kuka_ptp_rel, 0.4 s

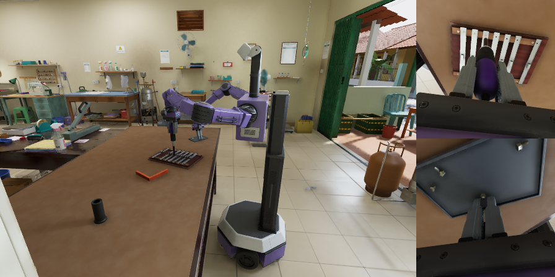R joints 116 32 30 87 125 67 43, 501 -221 20, -24 22 -95, -67 -74 0, 8. L joints 112 60 79 103 -38 -117 -19, 494 275 225, 0 -1 -100, 98 -19 1, 31. Torso joints 679. Base. Camera -65 1325 581, 29 -90 -33, -95 -30 0

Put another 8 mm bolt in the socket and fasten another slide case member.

R: PTP_REL {A1 -0.16, A2 -0.05, A3 0.12, A4 -0.30, A5 -0.02, A6 0.21, A7 -0.16}
R: GRIP(9.0)
L: PTP_REL {A1 -0.05, A2 -0.15, A3 -0.01, A4 -0.18, A5 0.00, A6 0.01, A7 -0.04}
L: GRIP(0.0)
